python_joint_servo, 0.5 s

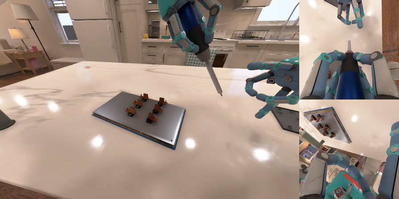R joints 23 43 -8 102 100 -95 -155, 394 -231 128, -16 78 -61, -98 -19 1, 2, tips 0 -9 108, 91 0 112, 0 7 107, -92 0 112. L joints 81 27 -58 90 -82 70 -57, 424 -79 241, -13 -58 -80, -65 -56 51, 24, tips 0 19 122, 18 0 122, 0 -18 122, -19 0 122. Torso joints 411. Base. Camera 166 7 262, 83 7 -56, 8 -100 0
right.servo_j([0.407, 0.747, -0.144, 1.780, 1.750, -1.667, -2.705])
right.gripper.move(0.002)
right.move_thumb(0.000, -0.009, 0.108)
right.move_index(0.091, 0.000, 0.112)
right.move_middle(0.000, 0.007, 0.107)
right.move_ring(-0.092, 0.000, 0.112)
left.servo_j([1.421, 0.466, -1.009, 1.576, -1.429, 1.222, -1.001])
left.gripper.move(0.024)
left.move_thumb(0.000, 0.019, 0.122)
left.move_index(0.018, 0.000, 0.122)
left.move_middle(0.000, -0.018, 0.122)
left.move_ring(-0.019, 0.000, 0.122)
torso.move(0.411)
base.move(0.000, 0.000, 0.000)

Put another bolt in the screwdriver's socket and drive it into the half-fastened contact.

right.servo_j([0.509, 0.939, -0.227, 1.630, 1.615, -1.735, -2.660])
right.gripper.move(0.005)
right.move_thumb(0.000, -0.010, 0.111)
right.move_index(0.096, 0.000, 0.110)
right.move_middle(0.000, 0.010, 0.110)
right.move_ring(-0.095, 0.000, 0.110)
left.servo_j([1.494, 0.599, -1.084, 1.617, -1.432, 1.462, -1.219])
left.gripper.move(0.009)
left.move_thumb(0.000, -0.008, 0.105)
left.move_index(-0.021, -0.002, 0.087)
left.move_middle(0.000, 0.021, 0.087)
left.move_ring(0.021, -0.002, 0.087)
